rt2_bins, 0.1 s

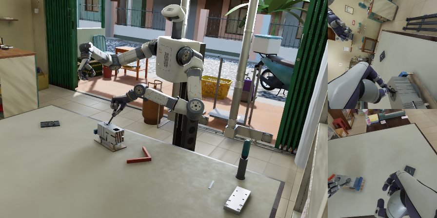R 581 -132 310, -41 55 -73, 91 15 -39, 11, tips 18 28 106, 18 65 107, 7 44 74, -10 40 66, -22 39 59. L 524 137 168, 54 10 -84, -31 95 -8, 0, tips 15 -38 124, 17 -51 125, 6 -45 63, -10 -43 56, -22 -42 51. Base. Camera 1108 1595 778, -50 -80 -34, -86 51 9

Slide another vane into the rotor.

0 128 128 128 128 128 128 224 128 128 128 128 128 128 128 128 128 128 128 128 128 128 128 128 128 128 128 128 128 255 128 128 128 128 128 128 128 128 128 128 128 128 128 128 128 128 128 128
